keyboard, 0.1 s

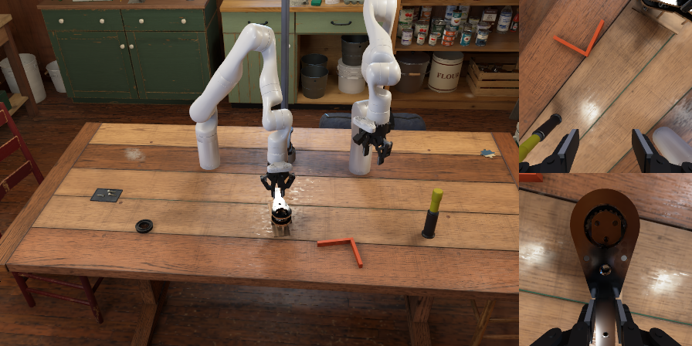R 23 1193 1453, -1 100 -5, -99 -2 -11, 23. L 359 1008 1414, 0 100 0, -56 0 83, 62. Camera 2060, -2 60 80, 100 4 0

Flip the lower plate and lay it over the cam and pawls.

R> f2 k1 x13
